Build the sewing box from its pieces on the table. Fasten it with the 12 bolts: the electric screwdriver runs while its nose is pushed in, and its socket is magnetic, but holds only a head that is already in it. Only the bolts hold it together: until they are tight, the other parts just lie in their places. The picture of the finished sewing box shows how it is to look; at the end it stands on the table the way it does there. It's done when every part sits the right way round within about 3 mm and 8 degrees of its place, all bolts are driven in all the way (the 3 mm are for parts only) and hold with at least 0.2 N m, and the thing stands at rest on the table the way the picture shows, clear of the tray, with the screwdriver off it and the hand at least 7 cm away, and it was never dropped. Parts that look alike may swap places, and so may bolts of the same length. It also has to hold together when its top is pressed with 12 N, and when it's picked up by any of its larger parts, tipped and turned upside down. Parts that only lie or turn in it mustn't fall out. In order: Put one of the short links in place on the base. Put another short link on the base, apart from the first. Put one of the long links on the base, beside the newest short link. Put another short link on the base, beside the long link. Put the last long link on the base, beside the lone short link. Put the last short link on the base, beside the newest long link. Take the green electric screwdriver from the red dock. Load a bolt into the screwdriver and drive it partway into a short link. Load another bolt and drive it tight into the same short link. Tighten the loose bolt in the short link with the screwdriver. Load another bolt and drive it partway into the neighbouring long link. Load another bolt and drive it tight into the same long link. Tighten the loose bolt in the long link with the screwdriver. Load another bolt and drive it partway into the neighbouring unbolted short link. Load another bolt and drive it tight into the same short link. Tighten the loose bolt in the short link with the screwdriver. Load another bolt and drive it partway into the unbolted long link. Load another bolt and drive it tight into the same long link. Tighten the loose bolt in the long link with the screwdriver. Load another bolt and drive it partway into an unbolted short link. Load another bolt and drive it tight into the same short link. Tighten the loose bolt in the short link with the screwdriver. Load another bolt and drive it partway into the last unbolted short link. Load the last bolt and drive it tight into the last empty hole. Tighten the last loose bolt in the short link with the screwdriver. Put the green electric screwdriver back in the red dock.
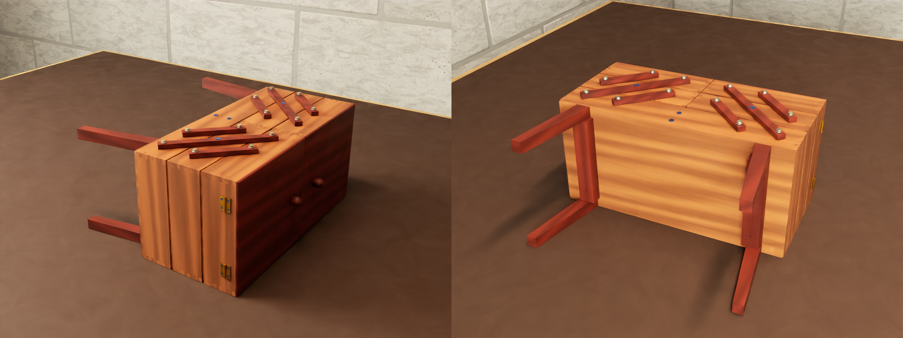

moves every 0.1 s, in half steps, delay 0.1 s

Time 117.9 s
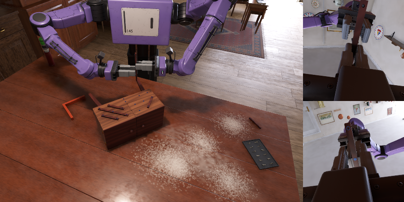C544 R484632431600500501499501600026e367601479 L484622430400501501499500400009e577558468

hold
hold
R500500500500500500474
hold
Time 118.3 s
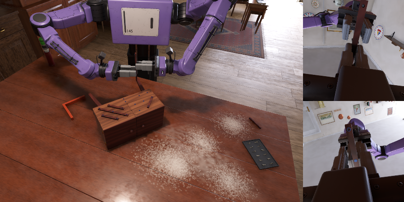C544 R485632431600500501499501600022e368601478 L484622430400501501499500400009e577558468

hold
hold
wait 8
L500500500500502500521
hold
